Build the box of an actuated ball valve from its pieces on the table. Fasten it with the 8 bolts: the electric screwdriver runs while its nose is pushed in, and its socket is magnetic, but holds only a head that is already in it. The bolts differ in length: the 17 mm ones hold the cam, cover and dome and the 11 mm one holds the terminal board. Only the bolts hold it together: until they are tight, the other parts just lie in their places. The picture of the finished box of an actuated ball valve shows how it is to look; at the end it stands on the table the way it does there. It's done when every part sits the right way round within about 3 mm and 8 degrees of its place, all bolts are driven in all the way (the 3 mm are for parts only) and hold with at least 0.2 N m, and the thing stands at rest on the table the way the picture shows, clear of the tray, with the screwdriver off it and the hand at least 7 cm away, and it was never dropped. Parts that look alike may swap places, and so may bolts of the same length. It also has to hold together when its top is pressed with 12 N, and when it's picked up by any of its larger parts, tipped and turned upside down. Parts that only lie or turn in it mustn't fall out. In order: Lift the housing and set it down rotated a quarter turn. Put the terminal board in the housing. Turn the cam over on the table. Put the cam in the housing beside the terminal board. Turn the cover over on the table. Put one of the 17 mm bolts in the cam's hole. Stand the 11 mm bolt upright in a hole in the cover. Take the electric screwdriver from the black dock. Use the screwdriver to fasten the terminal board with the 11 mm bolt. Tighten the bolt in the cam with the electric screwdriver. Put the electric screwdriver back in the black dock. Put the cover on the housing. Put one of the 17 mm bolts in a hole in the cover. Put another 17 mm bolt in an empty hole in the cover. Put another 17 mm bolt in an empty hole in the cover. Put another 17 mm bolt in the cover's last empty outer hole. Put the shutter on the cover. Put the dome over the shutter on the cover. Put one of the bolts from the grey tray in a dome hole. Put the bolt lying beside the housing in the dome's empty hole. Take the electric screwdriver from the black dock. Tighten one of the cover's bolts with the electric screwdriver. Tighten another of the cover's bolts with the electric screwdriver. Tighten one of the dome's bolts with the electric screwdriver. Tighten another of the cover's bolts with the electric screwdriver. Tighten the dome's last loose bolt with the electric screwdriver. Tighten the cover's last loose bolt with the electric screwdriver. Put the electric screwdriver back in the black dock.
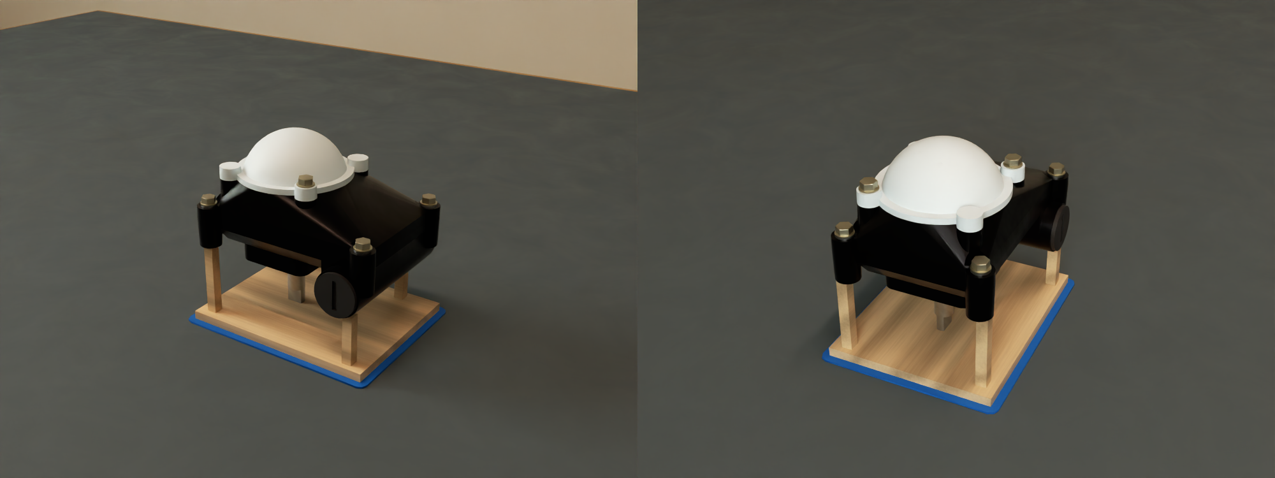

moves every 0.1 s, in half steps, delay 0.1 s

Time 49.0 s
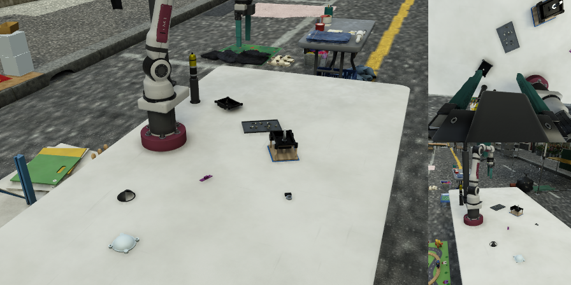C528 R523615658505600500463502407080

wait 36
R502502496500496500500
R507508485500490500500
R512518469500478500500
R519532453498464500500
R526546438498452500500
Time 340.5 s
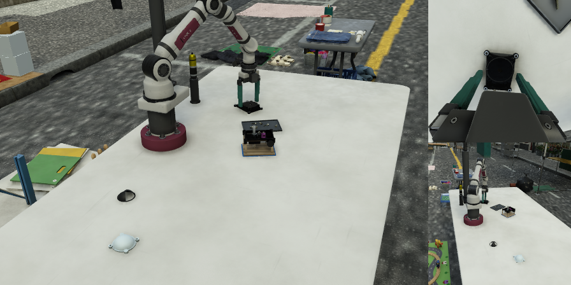C528 R530690686504600498421502439078

R502512500
hold
hold
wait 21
R500502500
R498506500
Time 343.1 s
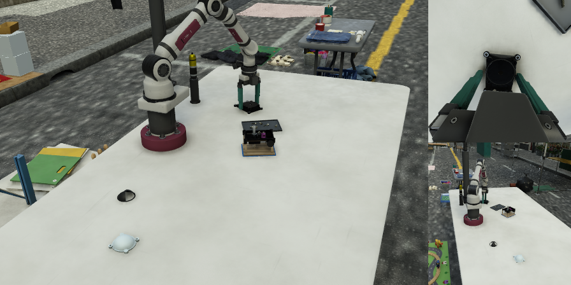C528 R530692686504600498421502439078

R498508500
R500510500
R502508500
R500506502
R500504502
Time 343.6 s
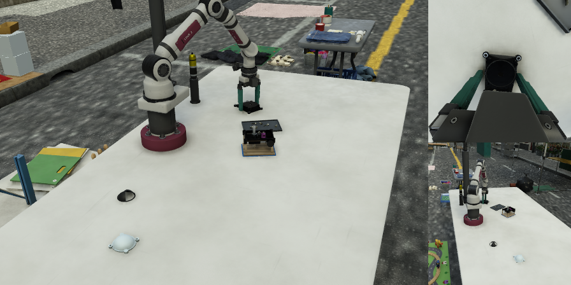C528 R530694686504600498421502439077

R500500500
hold
hold
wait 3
R500500500500500500460
R500500500500500500460
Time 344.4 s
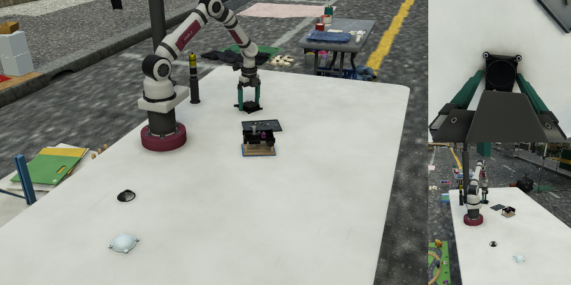C528 R530694686504600498421502439078

R500500500500500500460
R500500500500500500460
R500500500500500500490
R500500500500500500490
R500500500500500500490
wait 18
R500498500
R500494500
R500484496500504500500
R501472484500512500500
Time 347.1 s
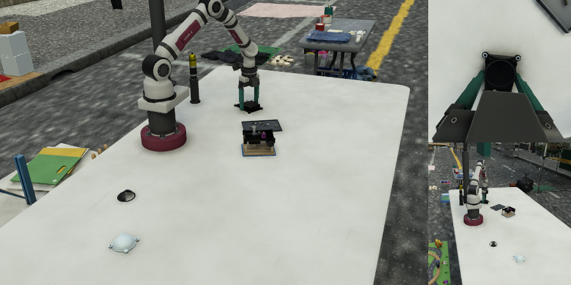C528 R530693686504600498421502439067

R502464468500524500500
R502462446500540500500
R503464428498556500500
R502468412498572500500
R499472402498580502500
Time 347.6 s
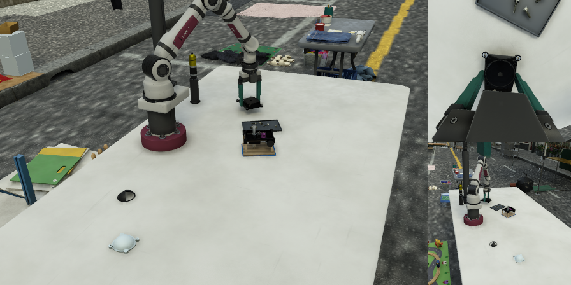C528 R530685675504600498407503464067

R499470400498584502500
R499470400496584502500
R499470400496584500500
R501472402498584500500
R503470404498586502500
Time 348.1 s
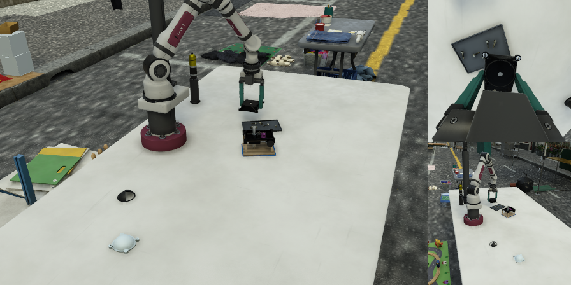C528 R529678652501600496405502530067

R503470404496584502500
R503472406496584502500
R502474412496582500500
R500474420496574500500
R499476432498562500500
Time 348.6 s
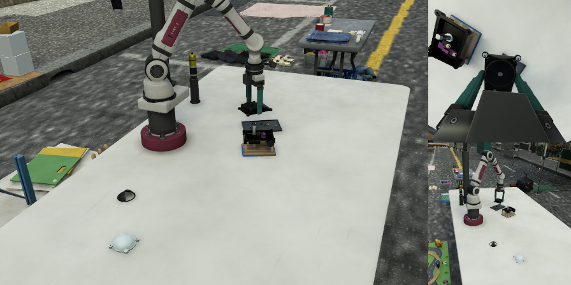C528 R529670628497600497452501588067

R501482452498546500500
R500488472498530502500
R499494486498514502500
hold
hold
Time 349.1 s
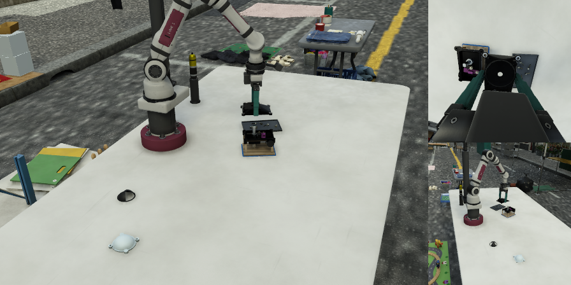C528 R529665616495600498494502600067

hold
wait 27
R500500498
R501500492
R501500482
R502502468500500498500
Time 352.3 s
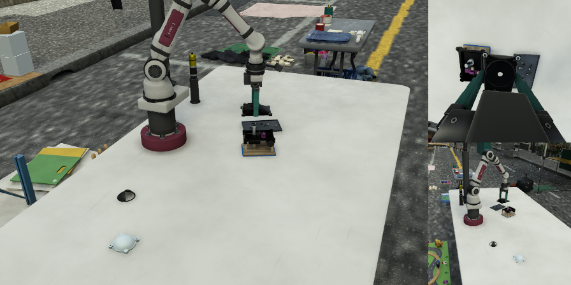C528 R529666614495600498494502600067

R503504456
R504504446
R506504439
R504508442
R500510450
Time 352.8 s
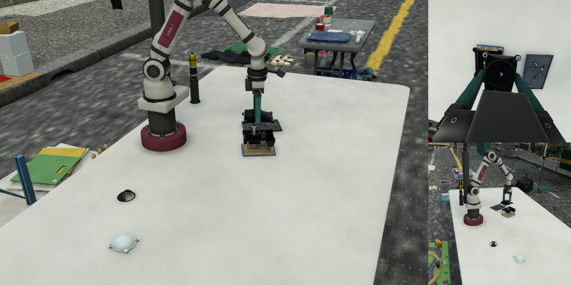C528 R530667601496600499495501600067

R499516462
R498520474
R499520486498500498500
R500518494
R500514500
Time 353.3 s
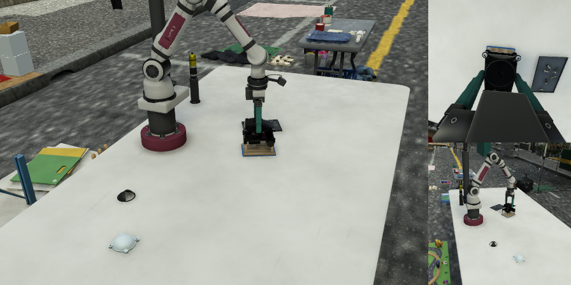C528 R530672594496600498495502600067

hold
R500502500
R500500500
hold
hold
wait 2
